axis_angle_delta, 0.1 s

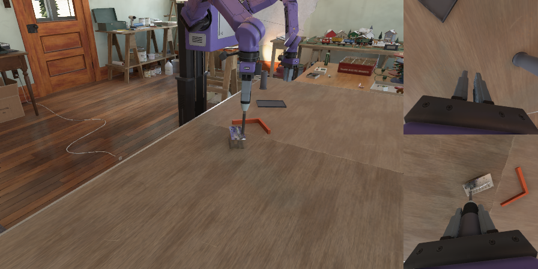R 531 -578 210, 0 0 -100, -36 93 0, 34. L 457 149 92, 0 0 -100, -87 49 0, 17. Base. Camera 920 -1443 524, -50 74 -45, 83 55 0

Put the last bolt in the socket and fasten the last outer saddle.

right position: 0.0 0.0 0.1; gripper: 0.1
left position: 0.0 0.0 0.0
base: 0.0 0.0 0.0
